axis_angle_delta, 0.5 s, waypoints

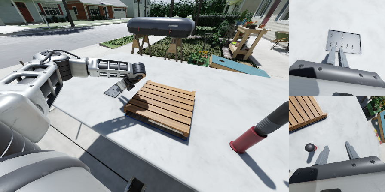R 489 -245 301, 56 26 -78, 82 -31 48, 52. L 467 396 50, 3 69 -72, 100 -6 -1, 11. Base. Head 28 40. Camera 115 40 396, 68 36 -64, 47 -88 0

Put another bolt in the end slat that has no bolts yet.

right position: 0.0 0.0 -0.1; rotation: -0.36 0.90 -0.25 0.1
left position: 0.0 0.6 -1.7; rotation: 0.21 -0.39 0.89 2.2
base: 0.0 0.0 0.0
head: -0.1 0.0
